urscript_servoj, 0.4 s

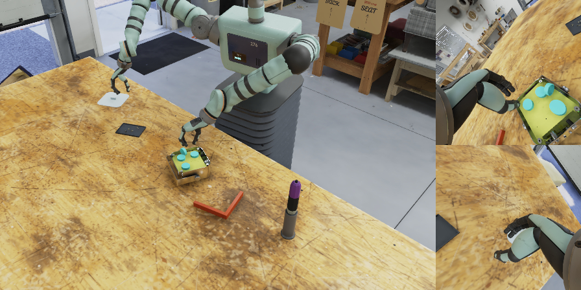R joints 27 116 -55 119 85 -50 121, 353 -509 114, 3 34 -94, 35 -88 -31, 40, tips 13 13 105, 20 66 105, 5 66 105. L joints 113 45 -116 103 56 -28 88, 536 21 156, 5 -9 -99, -79 60 -9, 18, tips 13 -24 105, 20 -55 106, 6 -55 105. Torso joints 228. Base. Camera 1424 748 1026, -65 -45 -61, -56 83 0
servoj([0.4702, 2.0244, -0.9546, 2.0682, 1.4887, -0.8695, 2.1165]) # right
rq_move(128) # right
set_thumb([0.013, 0.013, 0.105]) # right
set_index([0.020, 0.066, 0.105]) # right
set_middle([0.005, 0.066, 0.105]) # right
servoj([1.9664, 0.7829, -2.0282, 1.8045, 0.9763, -0.4851, 1.5296]) # left
rq_move(198) # left
set_thumb([0.013, -0.024, 0.105]) # left
set_index([0.020, -0.055, 0.106]) # left
set_middle([0.006, -0.055, 0.105]) # left
set_torso([0.228])
set_base([0.000, 0.000, 0.0000])

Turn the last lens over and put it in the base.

servoj([0.4699, 2.0251, -0.9551, 2.0687, 1.4895, -0.8694, 2.1156]) # right
set_thumb([0.012, 0.013, 0.105]) # right
servoj([2.0077, 0.7360, -2.1262, 1.7423, 0.9764, -0.2099, 1.2790]) # left
rq_move(143) # left
set_thumb([0.013, -0.013, 0.104]) # left
set_index([0.020, -0.065, 0.105]) # left
set_middle([0.006, -0.065, 0.105]) # left
